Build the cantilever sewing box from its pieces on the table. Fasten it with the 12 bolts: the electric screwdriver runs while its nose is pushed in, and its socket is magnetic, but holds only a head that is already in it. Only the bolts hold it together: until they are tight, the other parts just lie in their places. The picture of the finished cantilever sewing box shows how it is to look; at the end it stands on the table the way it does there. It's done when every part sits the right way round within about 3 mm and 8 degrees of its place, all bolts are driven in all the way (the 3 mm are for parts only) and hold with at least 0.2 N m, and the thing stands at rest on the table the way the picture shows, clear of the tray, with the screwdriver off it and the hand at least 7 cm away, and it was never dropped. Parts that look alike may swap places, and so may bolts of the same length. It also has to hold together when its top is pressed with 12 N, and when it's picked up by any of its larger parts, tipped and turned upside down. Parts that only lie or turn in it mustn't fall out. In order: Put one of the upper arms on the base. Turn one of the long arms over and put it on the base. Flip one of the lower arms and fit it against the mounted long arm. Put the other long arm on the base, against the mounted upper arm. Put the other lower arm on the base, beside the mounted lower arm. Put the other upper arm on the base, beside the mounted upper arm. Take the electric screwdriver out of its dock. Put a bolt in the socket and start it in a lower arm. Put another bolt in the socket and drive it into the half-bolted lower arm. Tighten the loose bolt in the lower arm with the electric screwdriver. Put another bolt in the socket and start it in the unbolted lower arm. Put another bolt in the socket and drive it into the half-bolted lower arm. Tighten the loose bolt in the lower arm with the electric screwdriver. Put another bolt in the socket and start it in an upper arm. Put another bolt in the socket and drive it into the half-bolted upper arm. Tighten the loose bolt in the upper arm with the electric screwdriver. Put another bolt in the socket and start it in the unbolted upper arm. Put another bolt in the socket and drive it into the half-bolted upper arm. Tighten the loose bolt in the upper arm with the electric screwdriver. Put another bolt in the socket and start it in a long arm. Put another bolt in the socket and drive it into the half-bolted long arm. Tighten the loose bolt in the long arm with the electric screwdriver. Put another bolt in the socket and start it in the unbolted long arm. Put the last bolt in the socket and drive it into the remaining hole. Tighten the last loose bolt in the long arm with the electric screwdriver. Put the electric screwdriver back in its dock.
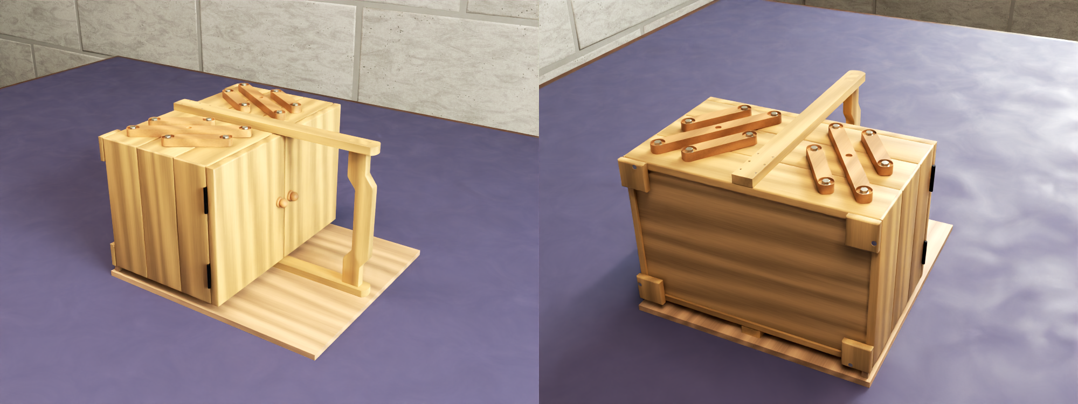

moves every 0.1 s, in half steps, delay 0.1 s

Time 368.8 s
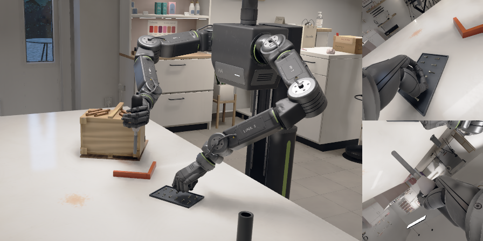C515 R458600600427510432568523431000t515542600i519546603m504533600r489540603l478539591e468556713 L506655597492598520593500536000t515466590i516455591m505463553r491464548l482465543e594572587

L495476521t503483488m500500499r500499499l500500499
L492466527
L491456534
L489448538
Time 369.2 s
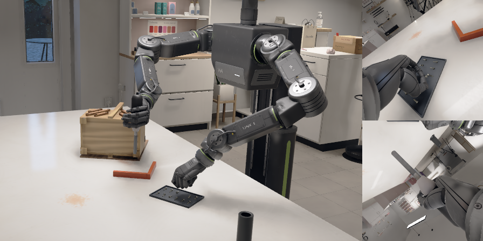C515 R458600600427510432568523431000t515542600i519546603m504533600r489540603l478539591e468556713 L505652600492598520593500536000t515465590i516455591m505463553r491464547l481465543e595571587

L489442544
L487442545503498500500
L487444545
L489452538
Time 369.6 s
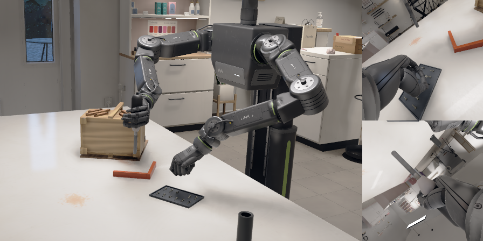C515 R458600600427510432568523431000t515542600i519546603m504533600r489540603l478539591e468556713 L503643606492597521593500536000t515465590i516455591m505463553r491464547l481465543e595569586

L492460532500500500500
L495470524
L495478518
L498486513
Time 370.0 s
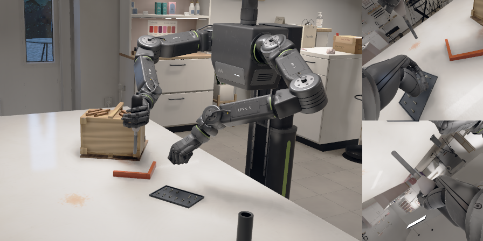C515 R458600600427510432568523431000t515542600i519546603m504533600r489540603l478539591e468556713 L502637611492597521593500537000t515465590i516455591m505463553r491464547l481465543e594568586

Lt502483487
hold
hold
hold
hold
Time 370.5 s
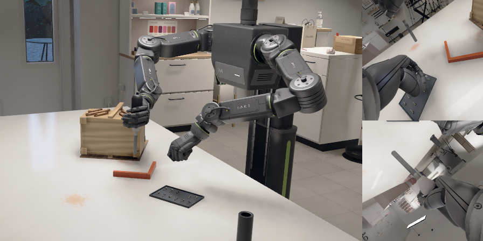C515 R458600600427510432568523431000t515542600i519546603m504533600r489540603l478539591e468556713 L501636612492597521593500537000t515465590i516455591m505463553r491464547l481465543e594568586

hold
hold
hold
hold
hold
hold
Li503515490
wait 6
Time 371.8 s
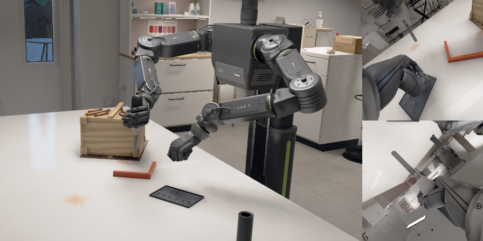C515 R458600600427510432568523431000t515542600i519546603m504533600r489540603l478539591e468556713 L501636612492597521593500537000t515465590i516455591m505463553r491464547l481465543e594568586

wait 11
Ri498482491
hold
hold
Ri500482491
hold
Rl501499499
hold
hold
hold
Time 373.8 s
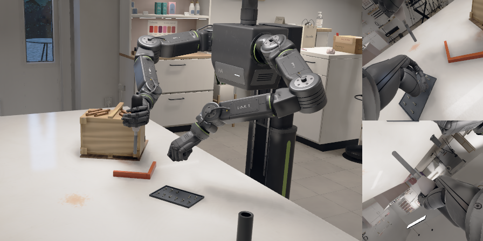C515 R458600600427510432568523431000t514542601i517547604m504533600r489540603l477538590e468556713 L501636612492597521593500537000t515465590i516455591m505463553r491464547l481465543e594568586

hold
Rt505513494
hold
Rl500499500
hold
hold
Rl501500500
hold
hold
hold
hold
Rl500499499
Rt505513494
hold
hold
hold
hold
Rl500499500
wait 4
Rt504513494 Lt501483486
hold
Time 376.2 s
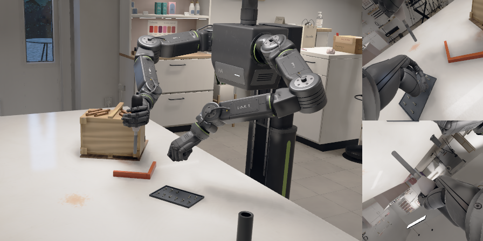C515 R458600600427510432568523431000t514542600i517547604m504533600r489540603l477539590e468556713 L501636612492597521593500537000t515465590i516455591m505463553r491464547l481465543e594568586

hold
Lt502483486
hold
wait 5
Ri500481490
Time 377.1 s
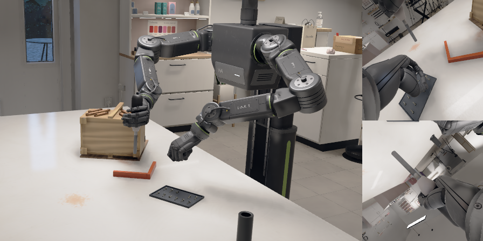C515 R458600600427510432568523431000t514542600i517547604m504533600r489540603l477539590e468556713 L501636612492597521593500537000t515465590i516455591m505463553r491464547l481465543e594568586

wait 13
R500500503499502496500
R499504499496504493500
R496508496492508488500
R492512491489510486500
R489518488485514478500
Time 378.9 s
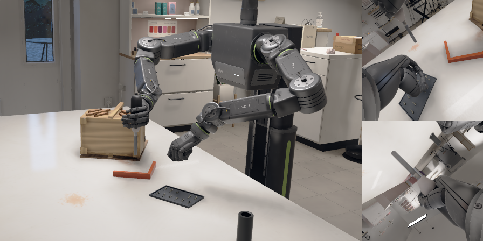C515 R458601599426511434567518428000t514542600i517547604m504533600r489540603l477539590e469560713 L501636612492597521593500537000t515465590i516455591m505463553r491464547l481465543e594568586

R486524485482518473500
R485528484480520470500
R485532487477522467500
R486534491475524465500
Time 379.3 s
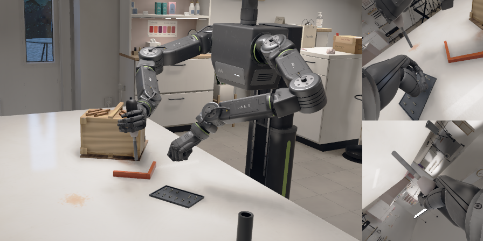C515 R455605596422516440561501421000t514542600i517547604m504533600r489540603l477539590e474572711 L501636612492597521593500537000t515465590i516455591m505463553r491464547l481465543e594568586

R489534497474524464500
R493534504474526464500
R498534510475526465500
R502534517475524465500
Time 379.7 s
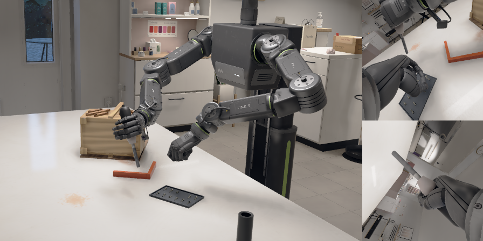C515 R453612595418525448548478415000t514542600i517547604m504533600r489540603l477539590e481583710 L501636612492597521593500537000t515465590i516455591m505463553r491464547l481465543e594568586

R508534523475524465500 Li503515490
R511534529474524464500
R513532534474524464500
R516532543475524465500
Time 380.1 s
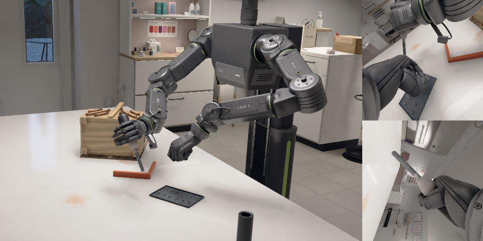C515 R454618599418534455530458414000t514542600i517547604m504533600r489540603l477539590e485591711 L501636612492597521593500537000t515465590i516455591m505463553r491464547l481465543e594568586

R520532550475526465500
R522532559475526465500
R526532566475526465500
R529532572475524465500
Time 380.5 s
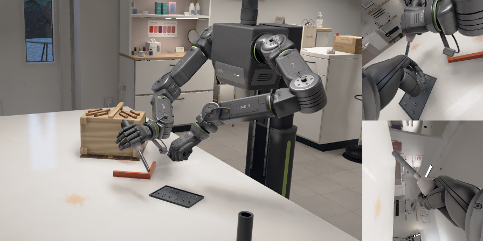C515 R457624607420545461508443418000t514542600i517547604m504533600r489540603l477539590e488599718 L501636612492597521593500537000t515465590i516455591m505463553r491464547l481465543e594568586

R533532579475524465500
R537532586475524465500
R543532592475526465500
R545532600475526465500
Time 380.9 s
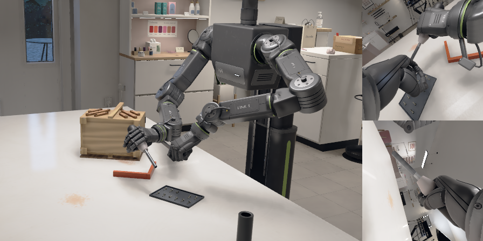C515 R462630620425555464485433428000t514542600i517547604m504533600r489540603l477539590e493608728 L501636612492597521593500537000t515465590i516455591m505463553r491464547l481465543e594568586

R549534605475526465500
R551532609475524465500
R552532605478522468500
R551528589481520471500l501499500e539528565
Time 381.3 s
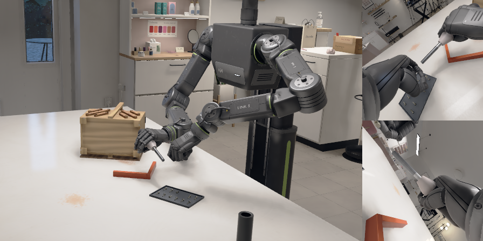C515 R470636636432565466462429441000t514542600i517547604m504533600r489540603l477539590e500615742 L501636612492597521593500537000t515465590i516455591m505463553r491464547l481465543e594568586

R548524568484518477500
R544518541486514480500
R538514517490510487500
R533508494495506491500
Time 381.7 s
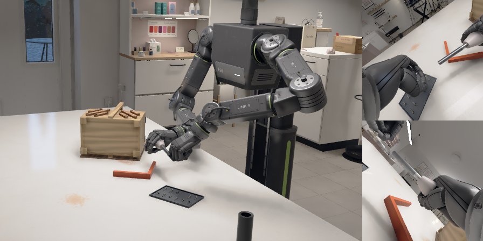C515 R478641647438570465447430452000t514542600i517547604m504533600r489540603l477539590e505619748 L501636612492597521593500537000t515465590i516455591m505463553r491464547l481465543e594568586

R526504481
R522500474
R516498476
R512496481
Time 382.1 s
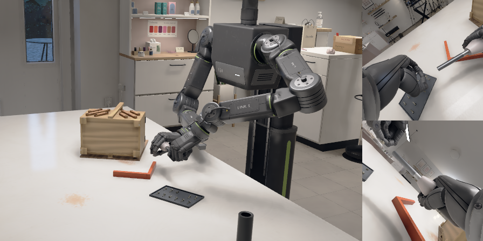C515 R482642643439571466444430455000t514542600i517547604m504533600r489540603l477539590e509619744 L501636612492597521593500537000t515465590i516455591m505463553r491464547l481465543e594568586

R507496487t504512494
hold
Rt503512495
hold
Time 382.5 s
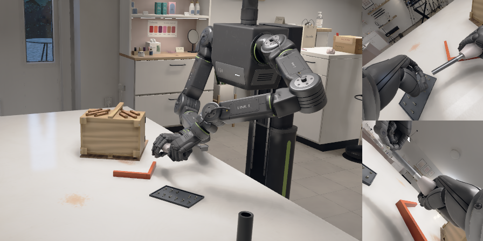C515 R483642641439571466444430454000t514542600i517547604m504533600r489540603l477539590e509619742 L501636612492597521593500537000t515465590i516455591m505463553r491464547l481465543e594568586

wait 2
Rt504513494m500500501
Lt502483485
hold
Rm500502501
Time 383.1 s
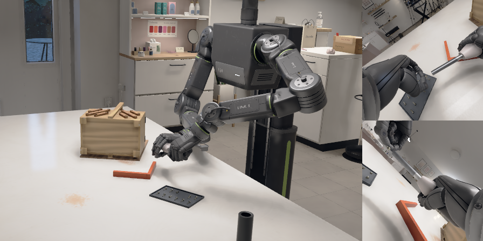C515 R483642641439571465444430454000t514541601i517546604m504532601r489540603l477539590e509619742 L501636612492597521593500537000t515465590i516455591m505463553r491464547l481465543e594568586

hold
Rm500501501
hold
Rm500501501
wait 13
Rm500501500
hold
Rm500500501
Rl502499499
Rm500501501
hold
hold
Rl500499500
R501498499
R503498492
R503498486
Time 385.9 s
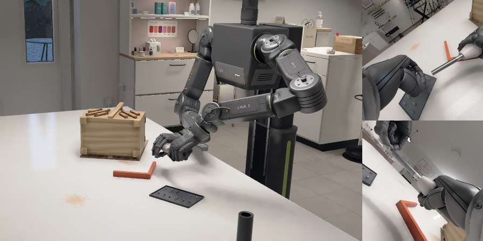C515 R483642641439571465444430454000t514542600i517547604m504532601r489540603l477539590e509619741 L501636612492597521593500537000t515465590i516455591m505463553r491464547l481465543e594568586

R505496487
R505496490
R504498493
R504498493m500501500
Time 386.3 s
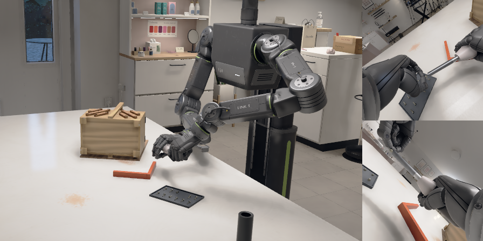C515 R483642638439571466444430454000t514542600i517547604m504532601r489540603l477539590e510619739 L501636612492597521593500537000t515465590i516455591m505463553r491464547l481465543e594568586

R504498493m500501500l500499500
R506498492m500500501
R506498492l501499500e498496486
R506496495m500501501
